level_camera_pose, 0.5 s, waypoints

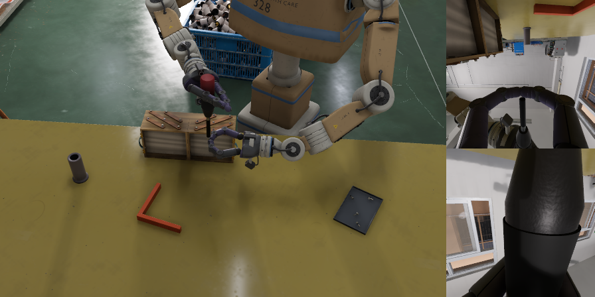R -14 665 820, 31 -1 -95, 95 -1 31, 0, tips 0 24 142, 0 31 157. L -33 846 894, -99 1 14, -14 0 -99, 0, tips 0 7 130, 0 -6 130. Base. Camera 1781, 1 70 71, 100 -1 0
R496666455531499405595499531000t500500500i500500500 L492711474401501514486500401000t500500500i500500500 B500500500

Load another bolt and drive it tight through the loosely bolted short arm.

R497668456535500406594500535000t511533466i490438477 Lt500499499i500502499
